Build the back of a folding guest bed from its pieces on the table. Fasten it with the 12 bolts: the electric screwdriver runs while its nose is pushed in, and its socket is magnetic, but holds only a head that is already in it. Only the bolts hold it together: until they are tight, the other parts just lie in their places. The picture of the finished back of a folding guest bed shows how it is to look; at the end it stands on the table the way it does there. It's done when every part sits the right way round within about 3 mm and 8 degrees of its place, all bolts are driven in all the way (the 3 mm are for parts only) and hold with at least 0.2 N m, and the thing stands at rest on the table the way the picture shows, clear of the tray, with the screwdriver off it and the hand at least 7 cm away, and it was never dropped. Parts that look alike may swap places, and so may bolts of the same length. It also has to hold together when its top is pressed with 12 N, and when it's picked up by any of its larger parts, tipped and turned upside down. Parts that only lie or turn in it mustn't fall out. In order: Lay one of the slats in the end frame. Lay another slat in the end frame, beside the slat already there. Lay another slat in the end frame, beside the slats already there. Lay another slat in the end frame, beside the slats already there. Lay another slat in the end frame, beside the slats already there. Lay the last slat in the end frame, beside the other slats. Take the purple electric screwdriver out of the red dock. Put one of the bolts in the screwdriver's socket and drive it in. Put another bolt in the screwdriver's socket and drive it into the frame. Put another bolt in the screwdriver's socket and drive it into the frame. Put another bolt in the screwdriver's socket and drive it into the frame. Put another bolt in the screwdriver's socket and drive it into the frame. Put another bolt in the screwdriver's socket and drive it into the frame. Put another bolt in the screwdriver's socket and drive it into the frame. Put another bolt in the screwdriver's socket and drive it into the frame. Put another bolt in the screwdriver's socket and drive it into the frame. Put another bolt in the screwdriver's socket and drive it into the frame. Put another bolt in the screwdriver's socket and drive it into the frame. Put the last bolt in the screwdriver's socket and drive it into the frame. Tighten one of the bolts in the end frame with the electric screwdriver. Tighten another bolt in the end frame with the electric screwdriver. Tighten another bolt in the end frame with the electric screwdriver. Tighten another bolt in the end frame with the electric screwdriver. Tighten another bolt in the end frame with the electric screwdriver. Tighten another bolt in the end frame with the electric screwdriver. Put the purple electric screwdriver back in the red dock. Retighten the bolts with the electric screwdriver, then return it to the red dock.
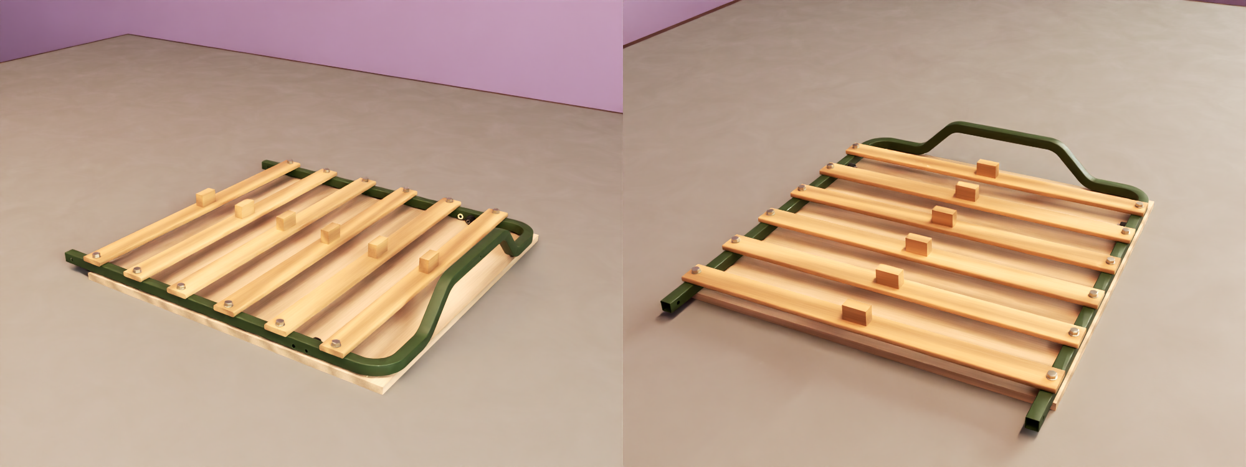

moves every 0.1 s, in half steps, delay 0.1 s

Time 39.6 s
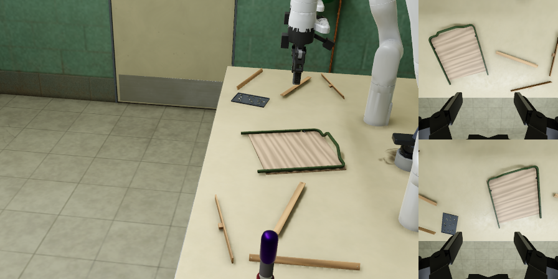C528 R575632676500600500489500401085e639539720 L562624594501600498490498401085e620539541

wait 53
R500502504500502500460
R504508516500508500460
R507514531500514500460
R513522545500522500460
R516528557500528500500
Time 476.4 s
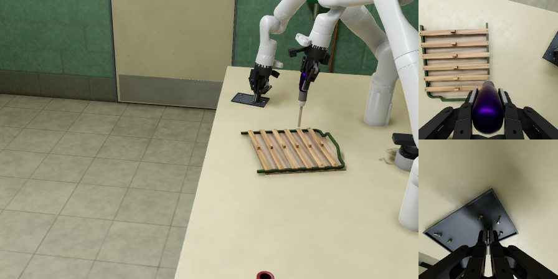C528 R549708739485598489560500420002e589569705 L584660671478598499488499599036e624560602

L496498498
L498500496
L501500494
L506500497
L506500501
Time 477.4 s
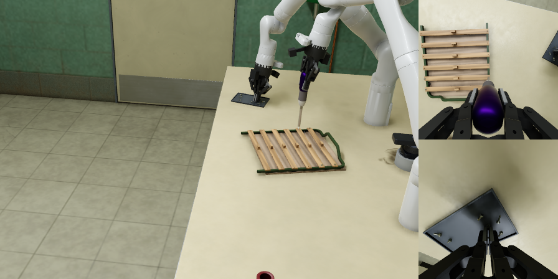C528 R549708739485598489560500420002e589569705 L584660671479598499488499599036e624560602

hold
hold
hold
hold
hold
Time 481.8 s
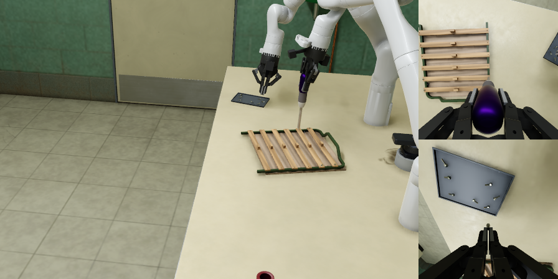C528 R554695729484595473599516495002e604557716 L583661671478598499488499599036e624560602

R506496485499464510500
R508496485499464510500
R509498487499464510500
R509498487499466510500
R508496485499466512500
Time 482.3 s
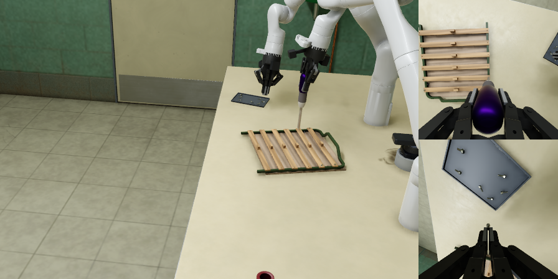C528 R556694726485594468594523525002e605556720 L583661671478598499488499599036e624560602

R508496485500466514500
R507496487498466514500
R506496485498466514500
R506494485498466514500
R506496483498468514500
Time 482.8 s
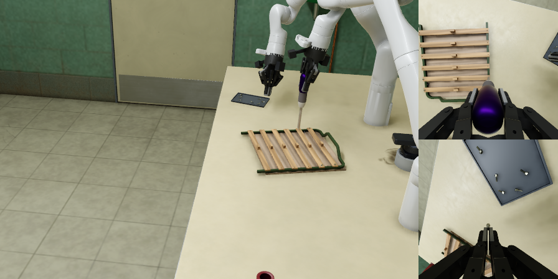C528 R558693722485591462576535555002e608555725 L583661671478598499488499599036e624560602

R506496485498468516500
R507496487498468516500
R509496487498468516500
R508496485498466516500
R508498485500466516500
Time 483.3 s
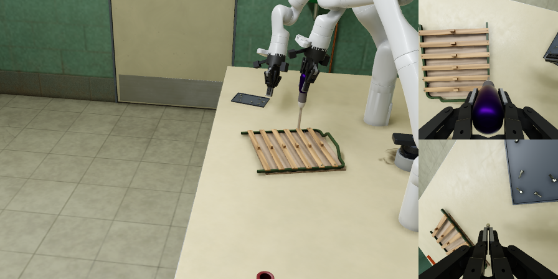C528 R560692717485588456549546574002e611555730 L583661671478598499488499599036e624560602

R509496487500466514500
R509496487498466514500
R507496487498468516500
R509498487498468516500
R508498485498468516500
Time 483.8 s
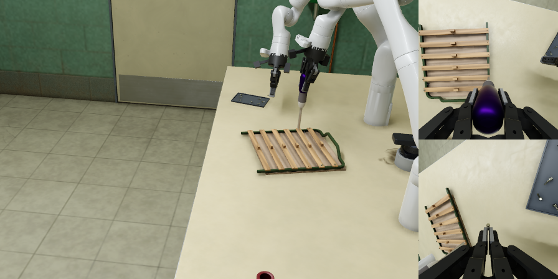C528 R561691714487586450516551584002e613555735 L583661671478598499488499599036e624560602

R506496485498468516500
R506494485498468518500
R507494487498468520500
R508496485498468520500
R508498485498470520500
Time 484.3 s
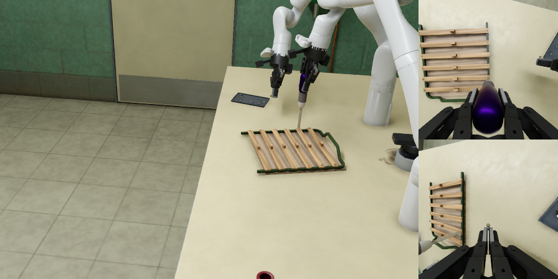C528 R563689709489583446482552583002e615556740 L583661671478598499488499599036e624560602

R509496487498470520500
R507496487496472521500e506504515
R507496487496472523500
R507498487496470523500
R507496487498472522500
